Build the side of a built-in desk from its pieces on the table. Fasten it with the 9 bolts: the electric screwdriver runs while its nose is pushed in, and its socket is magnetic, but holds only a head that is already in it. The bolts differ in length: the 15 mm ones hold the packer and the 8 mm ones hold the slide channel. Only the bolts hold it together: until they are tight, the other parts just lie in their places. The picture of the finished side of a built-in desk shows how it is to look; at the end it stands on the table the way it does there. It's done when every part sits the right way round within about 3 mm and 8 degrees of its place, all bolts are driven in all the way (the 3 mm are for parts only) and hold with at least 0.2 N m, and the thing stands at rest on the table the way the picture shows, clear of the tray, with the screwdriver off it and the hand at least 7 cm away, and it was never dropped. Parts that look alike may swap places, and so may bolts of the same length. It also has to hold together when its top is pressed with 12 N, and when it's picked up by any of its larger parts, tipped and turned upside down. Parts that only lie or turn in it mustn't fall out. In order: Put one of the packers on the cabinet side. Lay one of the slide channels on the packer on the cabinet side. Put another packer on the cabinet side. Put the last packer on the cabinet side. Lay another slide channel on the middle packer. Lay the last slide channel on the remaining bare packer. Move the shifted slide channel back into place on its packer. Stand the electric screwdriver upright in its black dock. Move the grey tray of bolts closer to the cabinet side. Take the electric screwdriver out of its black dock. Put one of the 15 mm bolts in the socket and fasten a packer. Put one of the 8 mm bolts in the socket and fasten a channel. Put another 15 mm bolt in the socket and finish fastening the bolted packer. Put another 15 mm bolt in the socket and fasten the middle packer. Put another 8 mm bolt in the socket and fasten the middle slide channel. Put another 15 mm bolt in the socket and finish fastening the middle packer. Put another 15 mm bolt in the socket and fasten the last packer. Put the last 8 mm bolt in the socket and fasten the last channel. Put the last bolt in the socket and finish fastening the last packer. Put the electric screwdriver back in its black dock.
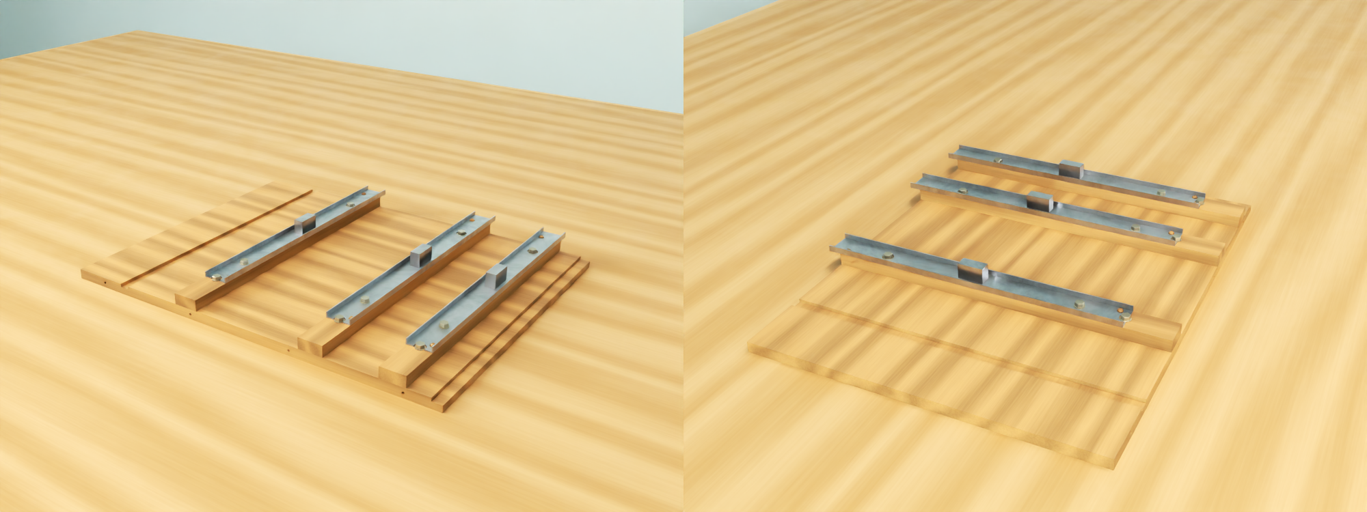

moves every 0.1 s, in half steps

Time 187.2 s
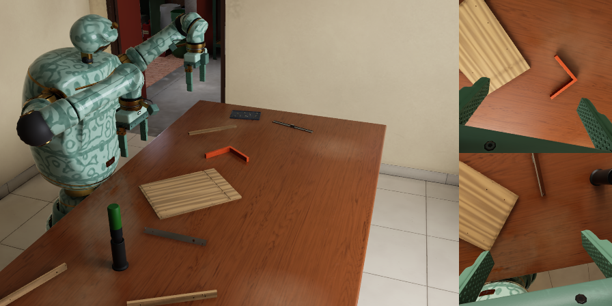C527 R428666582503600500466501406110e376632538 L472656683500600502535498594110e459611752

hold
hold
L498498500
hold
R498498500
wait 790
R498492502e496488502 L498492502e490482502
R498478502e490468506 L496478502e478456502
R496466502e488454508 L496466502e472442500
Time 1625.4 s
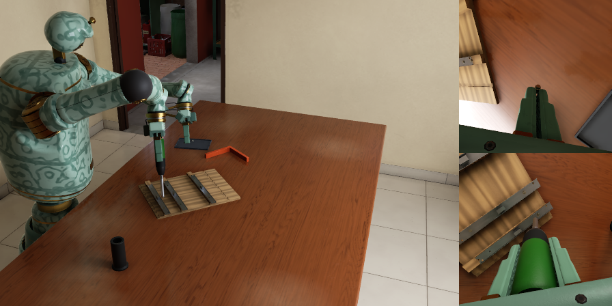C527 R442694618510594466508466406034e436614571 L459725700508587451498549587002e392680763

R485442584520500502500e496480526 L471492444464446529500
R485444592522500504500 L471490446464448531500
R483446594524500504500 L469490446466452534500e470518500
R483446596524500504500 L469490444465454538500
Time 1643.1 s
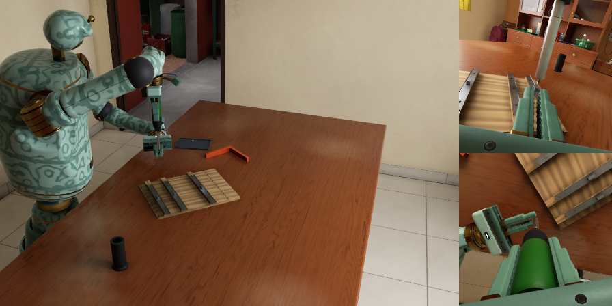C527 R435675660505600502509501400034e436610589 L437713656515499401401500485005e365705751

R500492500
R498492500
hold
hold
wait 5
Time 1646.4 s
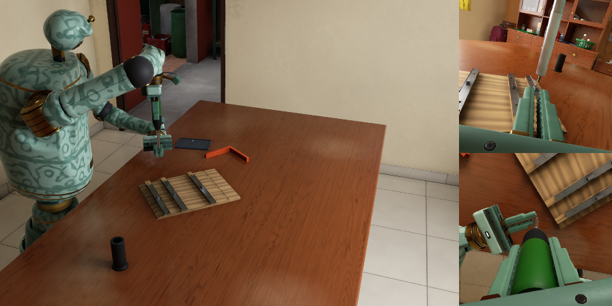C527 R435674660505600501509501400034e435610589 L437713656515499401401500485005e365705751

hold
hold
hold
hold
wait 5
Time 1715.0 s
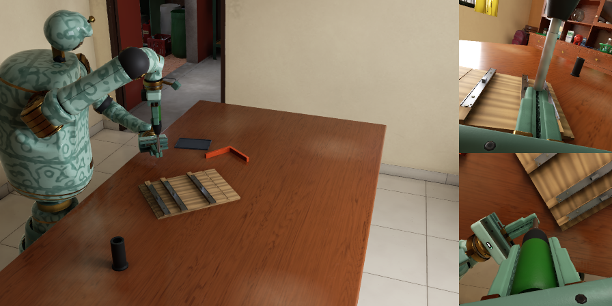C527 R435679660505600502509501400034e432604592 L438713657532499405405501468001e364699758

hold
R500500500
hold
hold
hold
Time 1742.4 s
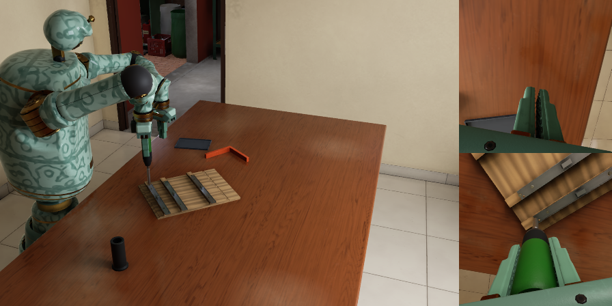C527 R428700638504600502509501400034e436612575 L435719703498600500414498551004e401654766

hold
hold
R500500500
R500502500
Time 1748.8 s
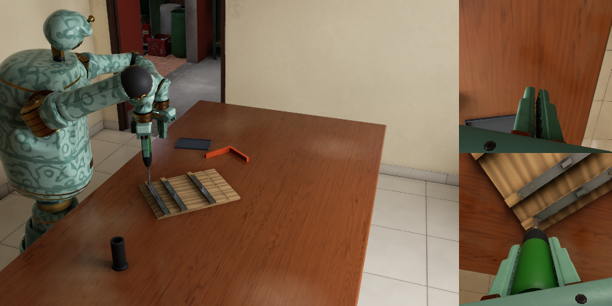C527 R427700638504600502509502400034e436613575 L435719703498600500414498551004e401654766

hold
hold
hold
hold
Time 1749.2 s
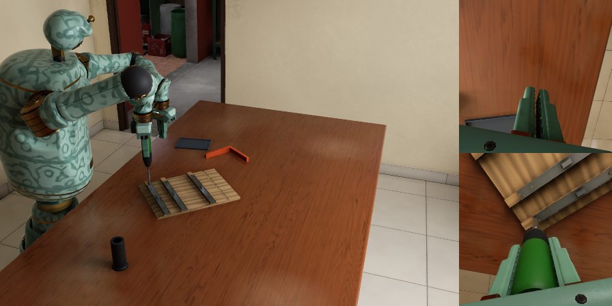C527 R427700638504600502509502400034e436613575 L435719703498600500414498551004e401654766

hold
hold
R498504500
hold
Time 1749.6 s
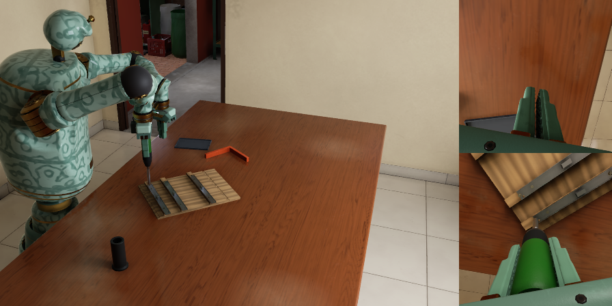C527 R427700638505600502509501400034e436613575 L435719703498600500414498551004e401654766

hold
R500504500
hold
hold
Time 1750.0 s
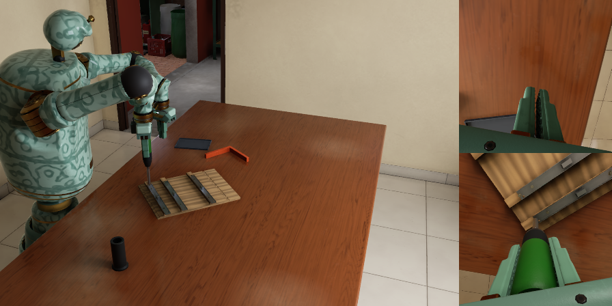C527 R427700638504600502509501400034e436613575 L435719703498600500414498551004e401654766

R498506498
hold
hold
hold
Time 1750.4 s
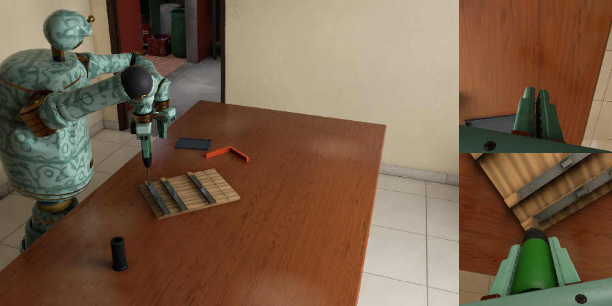C527 R427701638505600502509501400034e436613575 L435719703498600500414498551004e401654766

R500504500
hold
hold
hold
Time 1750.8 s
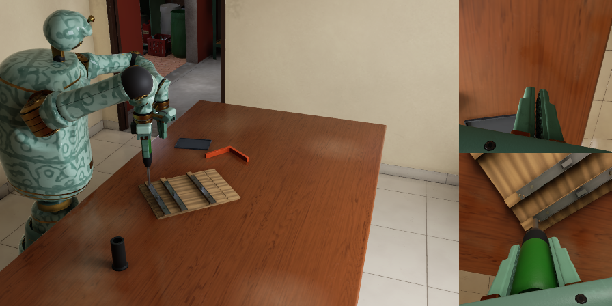C527 R427701638504600502509501400034e436613575 L435719703498600500414498551004e401654766

R498506500
hold
hold
hold
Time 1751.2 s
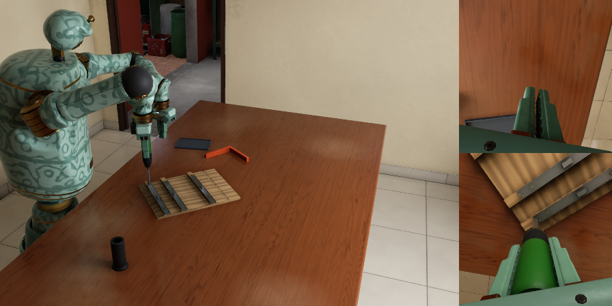C527 R427701638505600501509501400034e437613575 L435719703498600500414498551004e401654766

R500504498
hold
hold
R500506500
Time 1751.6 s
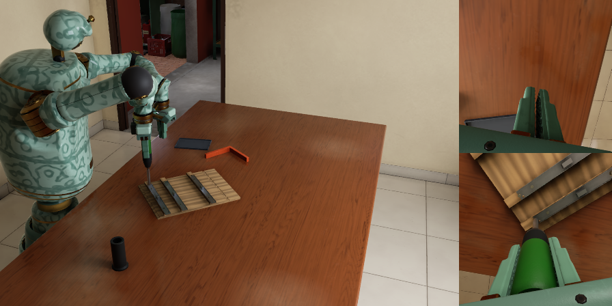C527 R427701638505600502509501400034e437613575 L435719703498600500414498551004e401654766

hold
hold
hold
hold
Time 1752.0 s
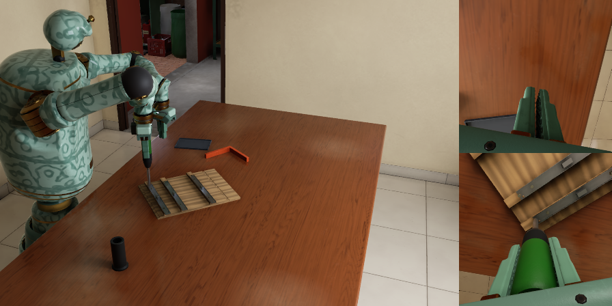C527 R427701638504600502509501400034e437614575 L435719703498600500414498551004e401654766

hold
hold
R498506500
hold
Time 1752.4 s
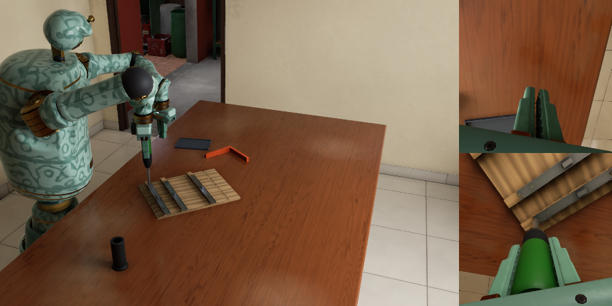C527 R427701638504600502509501400034e437614575 L435719703498600500414498551004e401654766

hold
hold
R500504498
hold
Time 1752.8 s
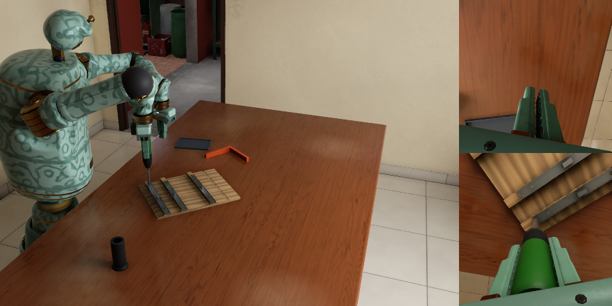C527 R427702638505600502509501400034e437614575 L435719703498600500414498551004e401654766

hold
R500506500
hold
hold
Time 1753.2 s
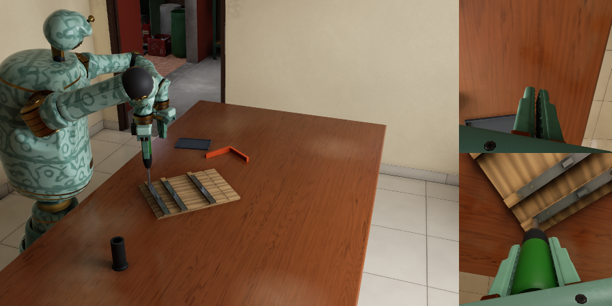C527 R427702638504600502509501400034e437614576 L435719703498600500414498551004e401654766

hold
hold
hold
hold
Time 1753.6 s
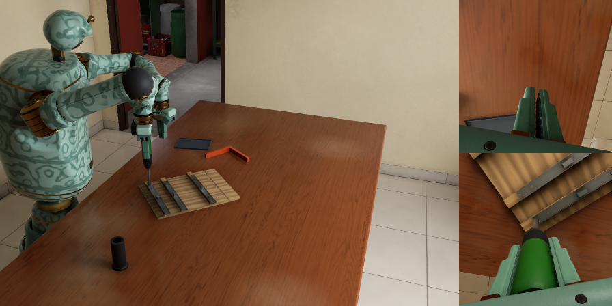C527 R428702638504600502509501400034e437614576 L435719703498600500414498551004e401654766

hold
R498506500
hold
hold
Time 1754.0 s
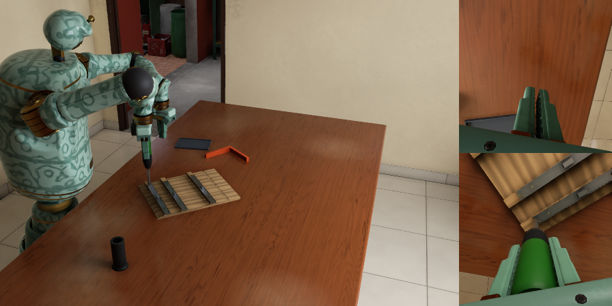C527 R427702638505600502509501400034e437614576 L435719703498600500414498551004e401654766

R500504498
hold
hold
hold
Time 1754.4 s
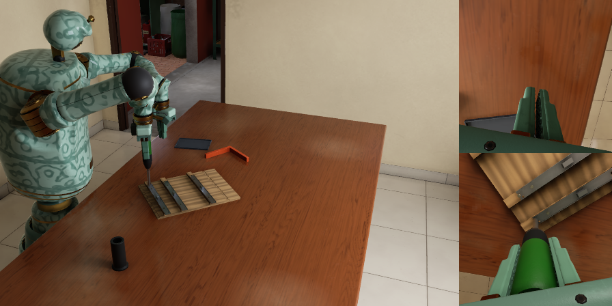C527 R427702638505600502509501400034e437614575 L435719703498600500414498551004e401654766

R500500500
R500496500
R500500500
R498506500
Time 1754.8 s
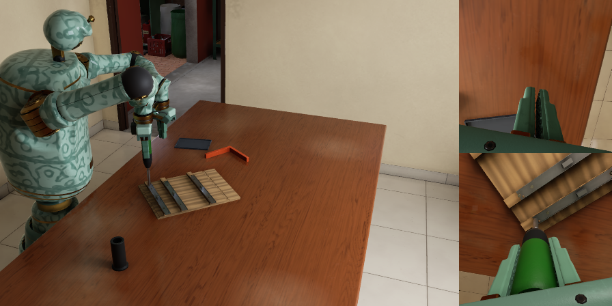C527 R427702638504600502509501400034e437614575 L435719703498600500414498551004e401654766

R500510500
hold
R500506498
hold
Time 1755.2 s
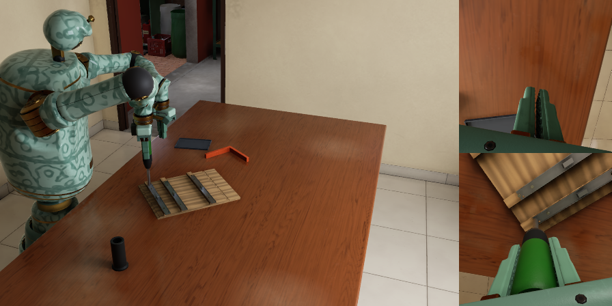C527 R427702638504600502509501400034e437614576 L435719703498600500414498551004e401654766

hold
hold
Re477444538
hold
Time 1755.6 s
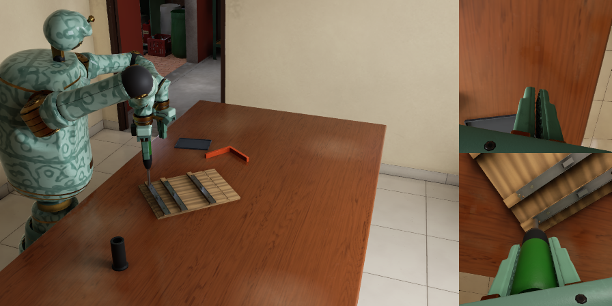C527 R428702637504600502509502400034e435610578 L435719703498600500414498551004e401654766

hold
hold
hold
hold
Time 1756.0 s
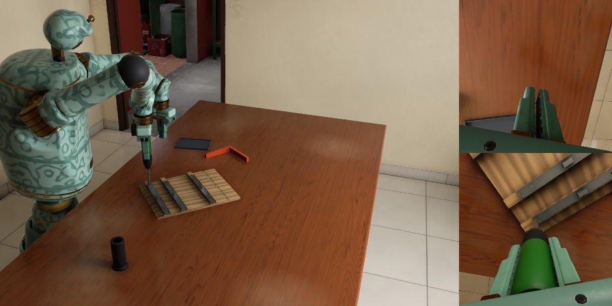C527 R427702638504600502509502400034e434607580 L435719703498600500414498551004e400654766

hold
hold
hold
hold
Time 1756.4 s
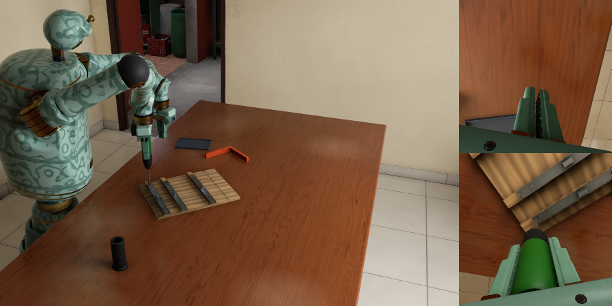C527 R427702638504600502509501400034e434607580 L435719703498600500414498551004e400654766

hold
hold
hold
hold
